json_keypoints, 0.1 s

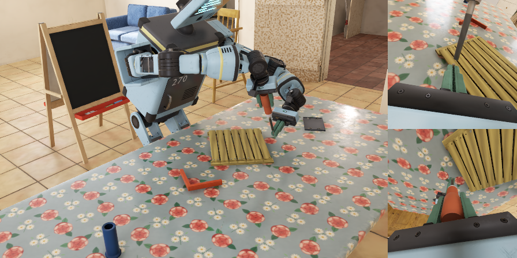R 588 -18 239, -4 42 -91, -87 -46 -17, 34. L 581 64 75, 7 -86 -50, -100 -9 0, 3. Base. Camera 1414 -1212 810, -66 62 -43, 70 71 -4
{"right": {"points": [592.4, -68.8, 347.9, 611.1, -6.0, 243.8, 564.1, -30.9, 234.4]}, "left": {"points": [572.4, 167.6, 135.4, 570.1, 63.0, 75.4, 592.6, 65.0, 75.4]}, "base": [0.0, 0.0, 0.000]}

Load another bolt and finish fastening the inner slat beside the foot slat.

{"right": {"points": [592.9, -67.7, 341.8, 596.9, -12.6, 234.8, 579.5, -21.8, 231.3]}, "left": {"points": [572.3, 167.6, 135.5, 568.6, 62.9, 75.6, 593.9, 65.2, 75.5]}}
